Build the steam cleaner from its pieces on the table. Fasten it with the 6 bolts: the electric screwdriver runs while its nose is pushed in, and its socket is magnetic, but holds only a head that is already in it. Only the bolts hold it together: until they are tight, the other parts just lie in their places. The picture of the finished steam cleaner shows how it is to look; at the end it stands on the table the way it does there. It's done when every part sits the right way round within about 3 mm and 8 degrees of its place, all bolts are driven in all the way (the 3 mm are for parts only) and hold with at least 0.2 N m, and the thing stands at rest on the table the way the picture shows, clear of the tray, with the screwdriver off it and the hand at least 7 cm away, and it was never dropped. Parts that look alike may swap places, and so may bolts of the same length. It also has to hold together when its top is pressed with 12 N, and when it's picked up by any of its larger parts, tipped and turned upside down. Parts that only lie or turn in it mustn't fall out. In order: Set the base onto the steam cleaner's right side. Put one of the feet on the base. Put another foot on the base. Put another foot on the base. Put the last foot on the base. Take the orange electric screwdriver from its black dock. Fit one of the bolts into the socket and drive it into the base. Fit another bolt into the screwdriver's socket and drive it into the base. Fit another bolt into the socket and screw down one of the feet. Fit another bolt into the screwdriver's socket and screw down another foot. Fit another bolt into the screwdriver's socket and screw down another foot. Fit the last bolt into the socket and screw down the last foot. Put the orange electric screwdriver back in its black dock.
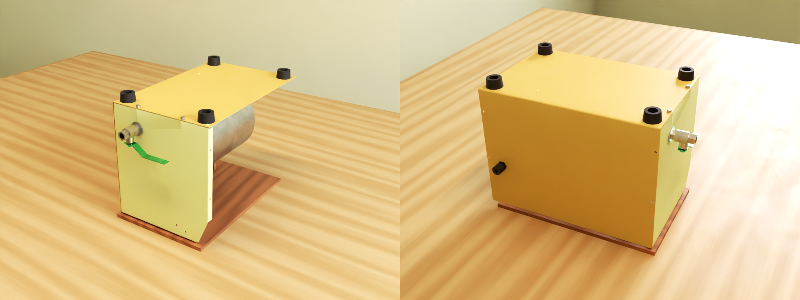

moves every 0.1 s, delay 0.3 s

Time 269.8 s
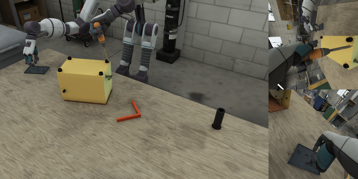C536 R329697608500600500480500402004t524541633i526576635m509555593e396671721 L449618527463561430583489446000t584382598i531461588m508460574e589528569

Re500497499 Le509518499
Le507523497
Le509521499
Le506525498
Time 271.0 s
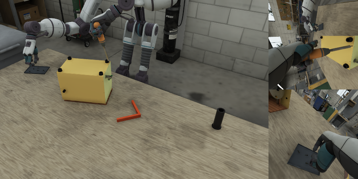C536 R329697607500600500480500402004t524541633i526576635m509555593e396671721 L449617527463561430583489446000t584382598i531461588m508460574e599557567

Le501524501
Le501524502
Le500524502
Le499524502
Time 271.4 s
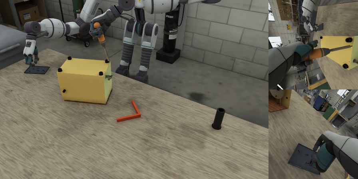C536 R329698608500600500480500402004t524541633i526576635m509555593e396672721 L449618527463561430583489446000t584382598i531461588m508460574e600568567

Le498525502
Le498525502
Le497526502
Le496526503
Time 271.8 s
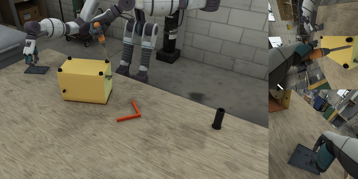C536 R329698608500600500480500402004t524541633i526576635m509555593e396671721 L449618527463561430583489446000t584382598i531461588m508460574e600578568

Le495526504
Le494526504
Le493528504
Le492529505
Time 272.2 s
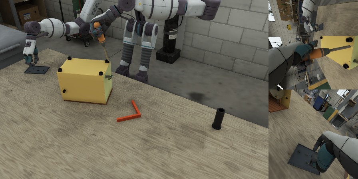C536 R329698608500600500480500402004t524541633i526576635m509555593e396671721 L449618527463561430583489445000t584382598i531461588m508460574e599590569

Le491529505
Le489529506
Le487531507
Le486531507
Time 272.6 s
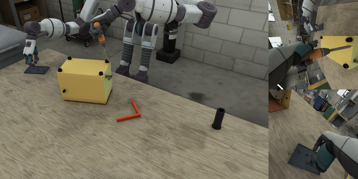C536 R329698608500600500480500402004t524541633i526576635m509555593e396671721 L449618527462561430583489445000t584382598i531461588m508460574e597602571

Le484532508
Le482532509
Le484525508
hold
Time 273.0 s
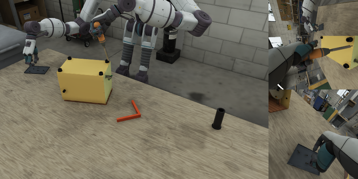C536 R329697608500600500480500402004t524541633i526576635m509555593e396671721 L449618527462561431583489445000t584382598i531461588m508460574e592615575

hold
hold
hold
hold
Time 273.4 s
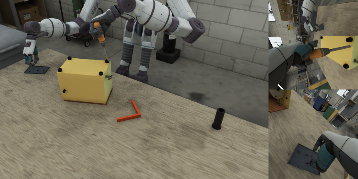C536 R329698608500600500480500402004t524541633i526576635m509555593e396671721 L449618527462561430583489445000t584382598i531461588m508460574e587625578

hold
hold
hold
hold
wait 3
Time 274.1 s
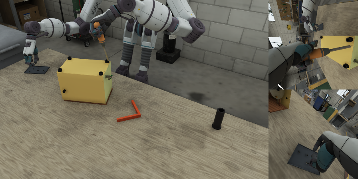C536 R329697608500600500480500402004t524541633i526576635m509555593e396671721 L449618527463561430583489446000t584382598i531461588m508460574e586625578

hold
hold
hold
hold
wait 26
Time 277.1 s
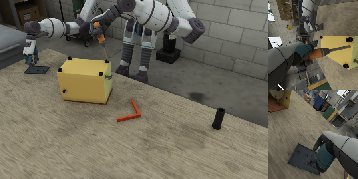C536 R329697608500600500480500402004t524541633i526576635m509555593e396671721 L449618527463561430583489446000t584382598i531461588m508460574e586625578

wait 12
L499501500
L498503499
L498505499
L497506499
L498506500
L499505501
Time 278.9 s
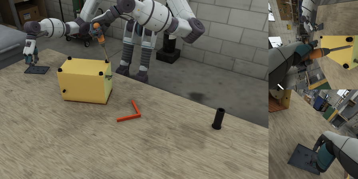C536 R329697608500600500480500402004t524541633i526576635m509555593e396671721 L448619527463561430583489446000t584382598i531461588m508460574e586625578

L500504501
hold
hold
hold
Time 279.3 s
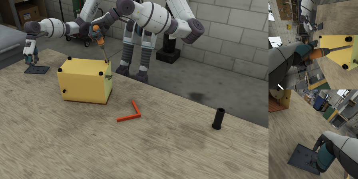C536 R329697608500600500480500402004t524541633i526576635m509555593e396671721 L448622526463561430583489446000t584382598i531461588m507460574e586626579

L500500500
hold
L499500500
hold
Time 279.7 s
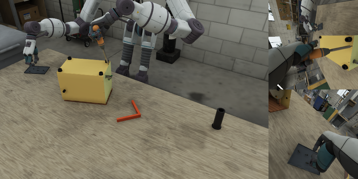C536 R329698608500600500480500402004t524541633i526576635m509555593e396671721 L448622527463562430583488446000t584382598i531461588m507460574e586626578

L499499500
L499499500
hold
L499500500
L499499500
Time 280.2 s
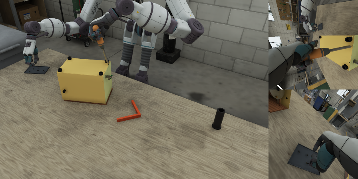C536 R329698608500600500480500402004t524541633i526576635m509555593e396671721 L447622526463562430583488446000t584382598i531461588m507460574e585626578

L499499500
L502498501500500501500
L507498502499500504500
L510497503498500506500
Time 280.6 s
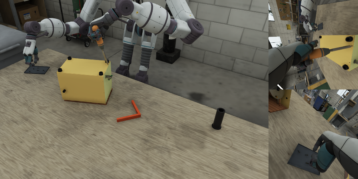C536 R329697608500600500480500402004t524541633i526576635m509555593e396671721 L447622526463561430583488446000t584382598i531461588m507460574e585627578

L512497504498500507500
L512496503498500507500
L511498504499500507500
L512498503499500507500
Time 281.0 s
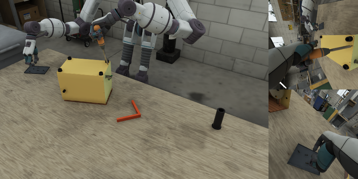C536 R329698608500600500480500402004t524541633i526576635m509555593e396671721 L449621527460558429584492446000t584382598i531461588m507460574e589628581

L512498504498500507500
L509499503498500505500
L505500502
L501500501
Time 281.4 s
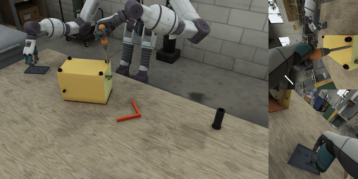C536 R329698608500600500480500402004t524541633i526576635m509555593e396671721 L454620528454552428584499446000t584382598i531461588m507460574e598629586

L499501500
hold
hold
L501501501
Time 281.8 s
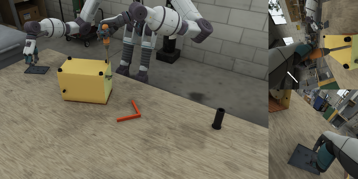C536 R329697608500600500480500402004t524541633i526576635m509555593e396671721 L456619529452548427584503446000t584382598i531461588m507460574e602630589

hold
hold
hold
hold
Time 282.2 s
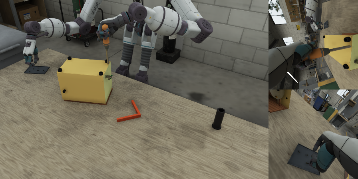C536 R329697608500600500480500402004t524541633i526576635m509555593e396671721 L456620529452548427584503446000t584382598i531461588m507460574e602630589

Le514475491
L500500500
hold
hold
hold
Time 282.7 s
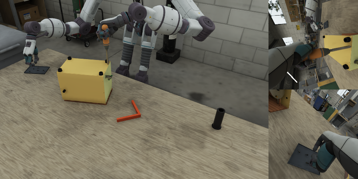C536 R329698608500600500480500402004t524541633i526576635m509555593e396671721 L456620529452548426584502446000t584382598i531461588m507460574e604626588

hold
L501499500
hold
L500500500
L499501500
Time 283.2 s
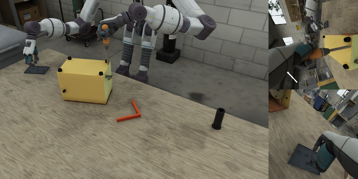C536 R329698608500600500480500402004t524541633i526576635m509555593e396671721 L456620529452548427584502446000t584382598i531461588m507460574e605624587

L499503500
L499503499
L499503499
L499503499
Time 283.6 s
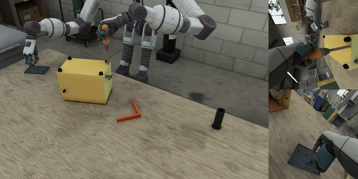C536 R329697608500600500480500402004t524541633i526576635m509555593e396671721 L456620529452548427584503446000t584382598i531461588m507460574e605624587

L500504498
hold
L500503499
L499503499
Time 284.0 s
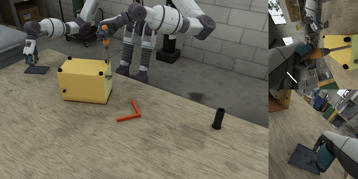C536 R329697608500600500480500402004t524541633i526576635m509555593e396671721 L455620529452549427584502446000t584382598i531461588m507460574e604624586

hold
L500503498
hold
hold
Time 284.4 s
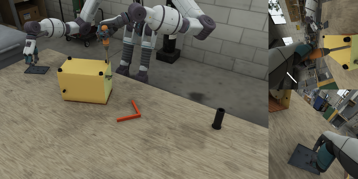C536 R329697608500600500480500402004t524541633i526576635m509555593e396671721 L455621529452549427584502446000t584382598i531461588m507460574e604624586

L500502499499500501500
hold
L500503499e506493499
hold
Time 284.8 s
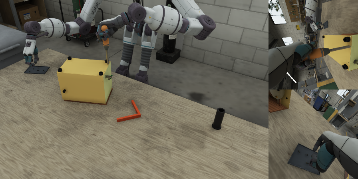C536 R329697608500600500480500402004t524541633i526576635m509555593e396671721 L455621528452549427584502446000t584382598i531461588m507460574e604624586

L500503499
hold
hold
L500504499
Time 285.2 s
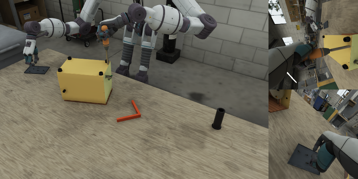C536 R329697608500600500480500402004t524541633i526576635m509555593e396671721 L455621528452549427584503446000t584382598i531461588m507460574e605622586

hold
hold
L500504499
hold
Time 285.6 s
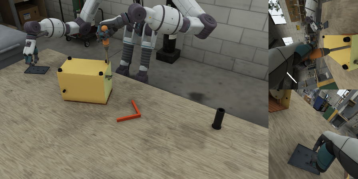C536 R329697608500600500480500402004t524541633i526576635m509555593e396671721 L455621528452549427584503446000t584382598i531461588m507460574e605622586

hold
hold
R501504499 L500504499
R504510498
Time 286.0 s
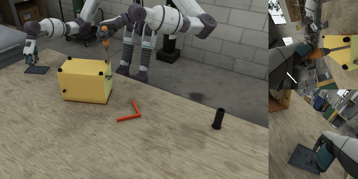C536 R329697608500600500480500402004t524541633i526576635m509555593e396671721 L455622528452549427584503446000t584382598i531461588m507460574e605622586

R507518498
R509523498500501500500 L500504498
R508523499
R504517500 L500504499
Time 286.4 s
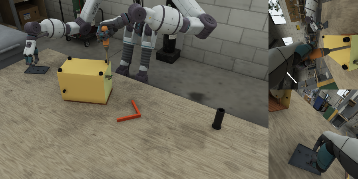C536 R330699607500600500480500402004t524541633i526576635m509555593e397672721 L455622529452549427584503446000t584382598i531461588m507460574e605622586

R501511500
R500507500
R500504499
R500502499
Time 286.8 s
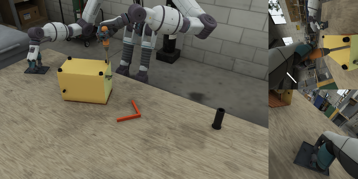C536 R333708607500600500479500402004t524541633i526576635m509555593e400674722 L455622528452549427584503446000t584382598i531461588m507460574e605622586

L500504499
Ri500501501
hold
L500504498
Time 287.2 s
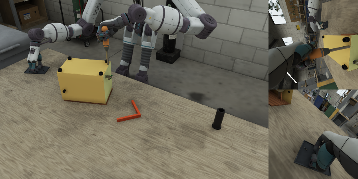C536 R333710607500600500479500402003t524541633i527575635m509555593e401674722 L455622528452549427584503446000t584382598i531461588m507460574e605622586

Ri499501502
L499504499
L499504499
hold
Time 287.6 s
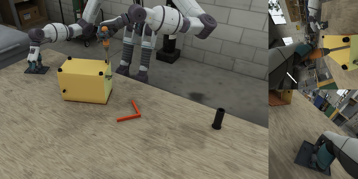C536 R333710607500600500479500402004t524541633i527575635m509555593e401674722 L455622528452549427584503446000t584382598i531461588m507460574e605622586

Ri499502501
R500503500
R501503500t500502500i500499501
Rt500505500i500496501
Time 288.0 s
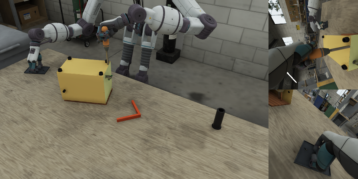C536 R333710607500600500479500402003t524541633i527575635m509555593e401674722 L455622528452549427584503446000t584382598i531461588m507460574e605622586

hold
R500503500t500504500i500496500
Rt500503500i500496500
Rt500503500i500496501
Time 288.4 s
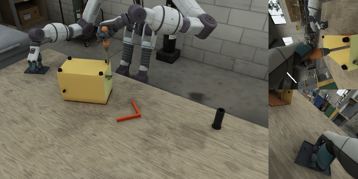C536 R333710607500600500479500402000t524543633i527573635m509555593e401674722 L455622528452549427584503446000t584382598i531461588m507460574e605622586

Rt500503500i500496501
Rt500504500
Rt501501499i500499500
Rt501503498i500498499m500500498
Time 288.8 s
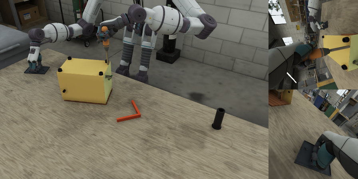C536 R333710607500600500479500402000t524548633i528568635m509555593e401674722 L455622528452549427584503446000t584382598i531461588m507460574e605622586

Rt501504497i501496498m500499496
hold
Rt500503499i500497499m500500496
Rm500500496
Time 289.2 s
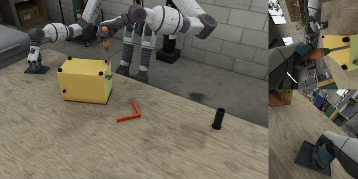C536 R333710607500600500479500402000t524549633i528566635m509555592e401674722 L455622528452549427584503446000t584382598i531461588m507460574e605622586

Rm500500496
Rt500502499i500498499m500500496
Rm500501497
R500501500m500501499
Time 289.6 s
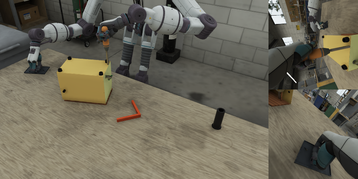C536 R333710607500600500479500402000t524550633i528566634m509554587e401674722 L455622528452549427584503446000t584382598i531461588m507460574e605622586

R500498500
R500494500m500500501
R499490499t501502499
R499487499t501503499i501497499m500500499
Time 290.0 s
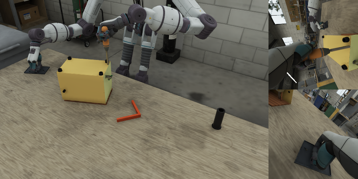C536 R333710607500600500479500402000t524550633i528566634m509555583e401674722 L455622528452549427584503446000t584382598i531461588m507460574e605622586

R500486500t501504498m500500498e499499497 L500505499
R500491500i501496498m500500497
Rt501505498m500501497
hold
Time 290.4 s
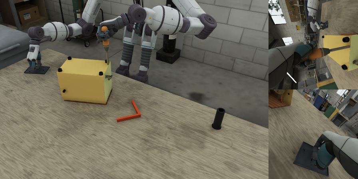C536 R333706607500600500479500402000t524550633i528566635m509555584e400673722 L455622528452549427584503446000t584382598i531461588m507460574e605622586

Rm500500498
Rm500500499
hold
hold
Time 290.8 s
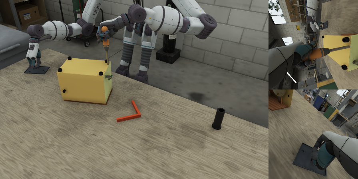C536 R333703607500600500479500402000t524550633i528566635m509556580e400673721 L455622528452549427584503446000t584382598i531461588m507460574e605622586

hold
hold
hold
hold
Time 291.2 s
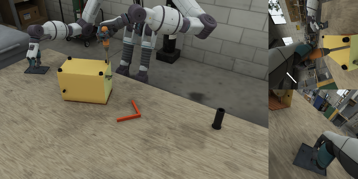C536 R333703607500600500479500402000t524550633i528566635m509556579e400673721 L455622528452549427584503446000t584382598i531461588m507460574e605622586

hold
hold
hold
hold
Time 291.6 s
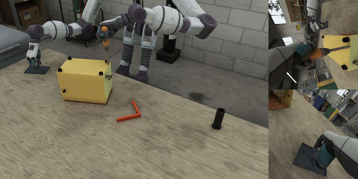C536 R333703607500600500479500402000t524550633i528566635m509556579e400673721 L455622528452549427584503446000t584382598i531461588m507460574e605622586

hold
hold
hold
hold
